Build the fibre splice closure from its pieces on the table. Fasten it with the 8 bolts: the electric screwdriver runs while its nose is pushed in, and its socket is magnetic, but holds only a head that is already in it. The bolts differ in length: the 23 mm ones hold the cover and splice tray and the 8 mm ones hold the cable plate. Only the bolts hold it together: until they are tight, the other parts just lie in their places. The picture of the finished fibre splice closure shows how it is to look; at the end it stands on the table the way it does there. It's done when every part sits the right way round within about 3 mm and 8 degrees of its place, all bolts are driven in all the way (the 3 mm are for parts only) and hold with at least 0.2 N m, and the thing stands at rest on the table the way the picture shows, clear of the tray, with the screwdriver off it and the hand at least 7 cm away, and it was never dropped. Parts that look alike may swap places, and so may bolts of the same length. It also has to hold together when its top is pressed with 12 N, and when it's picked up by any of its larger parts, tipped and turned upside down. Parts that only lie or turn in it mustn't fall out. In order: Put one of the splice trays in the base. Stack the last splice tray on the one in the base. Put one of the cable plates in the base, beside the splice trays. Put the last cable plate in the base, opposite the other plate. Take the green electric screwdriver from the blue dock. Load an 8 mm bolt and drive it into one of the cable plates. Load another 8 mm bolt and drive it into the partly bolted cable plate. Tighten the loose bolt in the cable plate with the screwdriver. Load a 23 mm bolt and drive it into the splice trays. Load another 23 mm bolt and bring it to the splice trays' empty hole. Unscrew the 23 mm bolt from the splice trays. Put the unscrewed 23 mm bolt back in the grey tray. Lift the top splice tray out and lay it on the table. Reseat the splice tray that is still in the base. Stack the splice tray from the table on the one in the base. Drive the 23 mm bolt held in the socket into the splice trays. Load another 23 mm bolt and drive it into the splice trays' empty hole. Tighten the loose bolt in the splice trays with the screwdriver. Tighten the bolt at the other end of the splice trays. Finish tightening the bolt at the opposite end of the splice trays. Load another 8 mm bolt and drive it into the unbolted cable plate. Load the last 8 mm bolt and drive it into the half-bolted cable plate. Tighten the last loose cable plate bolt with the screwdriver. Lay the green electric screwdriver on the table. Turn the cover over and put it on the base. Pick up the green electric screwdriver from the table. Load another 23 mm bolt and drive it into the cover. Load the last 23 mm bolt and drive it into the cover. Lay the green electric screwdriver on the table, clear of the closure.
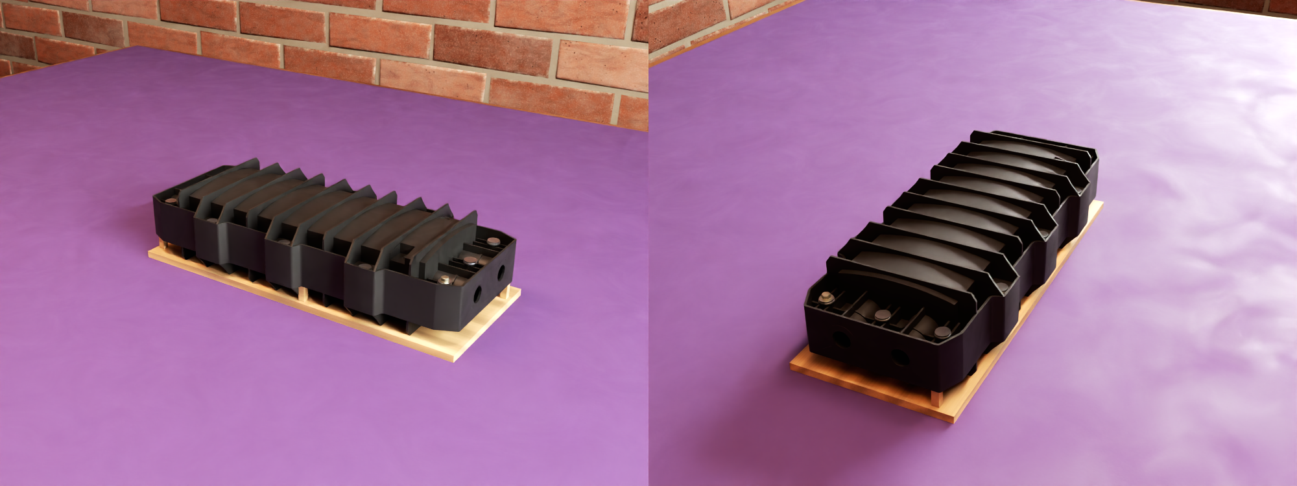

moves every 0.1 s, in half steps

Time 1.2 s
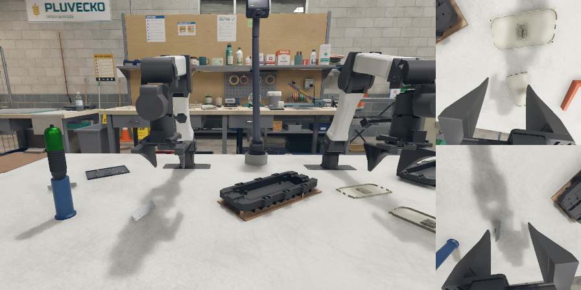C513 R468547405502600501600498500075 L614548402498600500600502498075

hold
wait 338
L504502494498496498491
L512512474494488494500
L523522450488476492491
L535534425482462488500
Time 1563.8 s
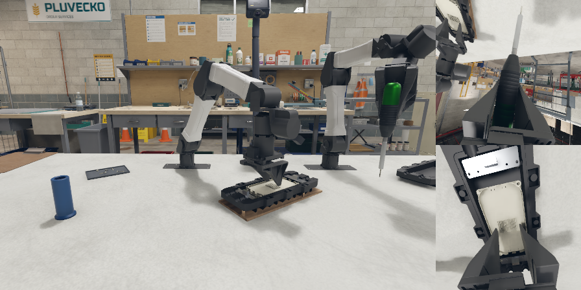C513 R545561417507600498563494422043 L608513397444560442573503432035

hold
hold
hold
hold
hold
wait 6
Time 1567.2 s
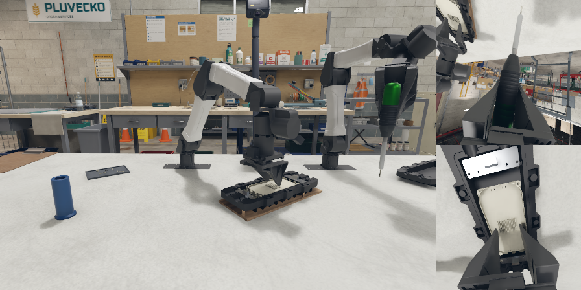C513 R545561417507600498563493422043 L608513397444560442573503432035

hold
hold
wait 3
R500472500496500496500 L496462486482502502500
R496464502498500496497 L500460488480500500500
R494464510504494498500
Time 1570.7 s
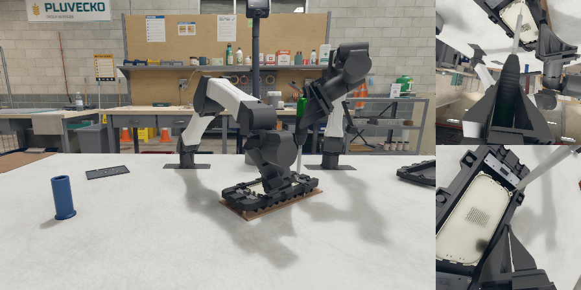C513 R553561406560578519580442486004 L561522421418556514483500401035

R486572504504500516505
hold
R484572504504500516497
hold
R486568504504500516506
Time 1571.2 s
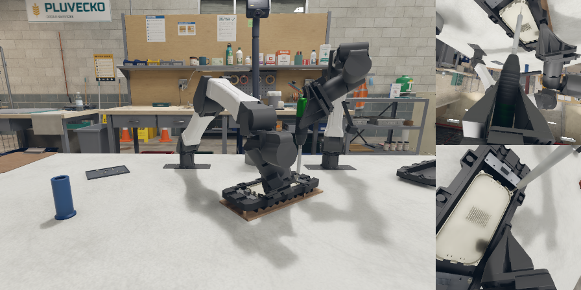C513 R553561405560578519580442485000 L561522421418556514483500401035

hold
hold
hold
hold
hold
hold
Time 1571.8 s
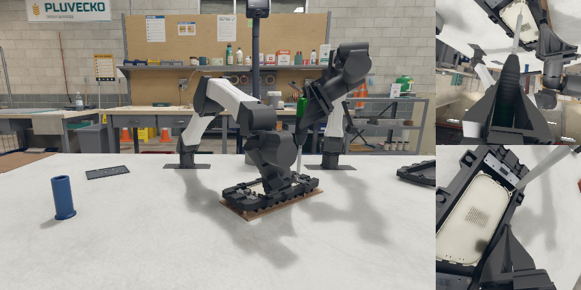C513 R554561405560578519580442485002 L561522421418556514483500401035

hold
hold
hold
hold
hold
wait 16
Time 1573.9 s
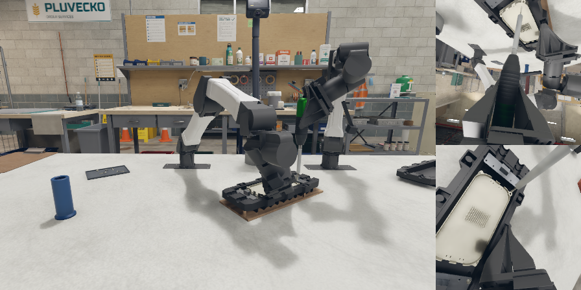C513 R554561405560578519580442485002 L561522421418556514483500401035

hold
hold
hold
hold
hold
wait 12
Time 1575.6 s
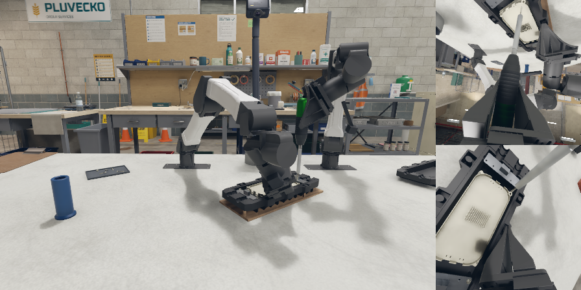C513 R554561405560577519580442485002 L561522421418556514483500401035

hold
hold
hold
hold
hold
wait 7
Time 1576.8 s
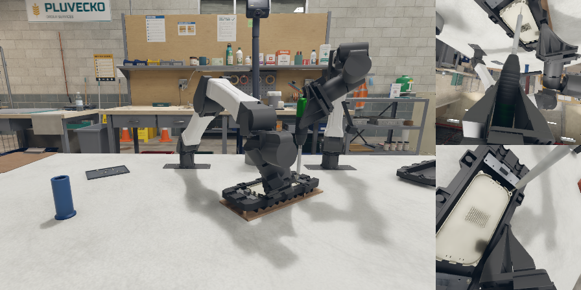C513 R554561405560577519580441485002 L561522421418556514483500401035

L488464502
hold
hold
hold
hold
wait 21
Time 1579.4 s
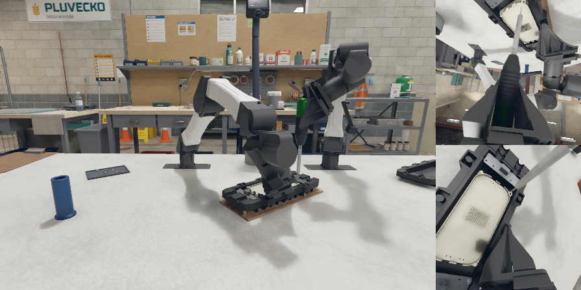C513 R554561405560577519580441485002 L561522421418556514483500401035

hold
hold
hold
hold
hold
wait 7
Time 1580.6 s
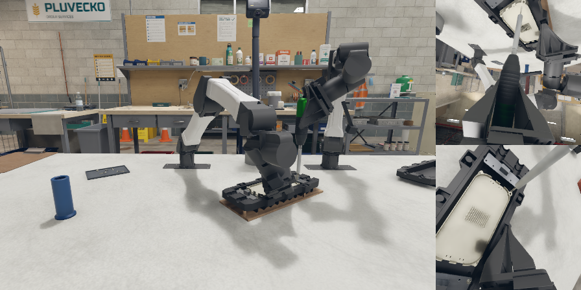C513 R554561405560577519580441485002 L561522421418556514483500401035

hold
hold
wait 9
L490464502486504512500
L496464498480506508500
L500464496476506506500
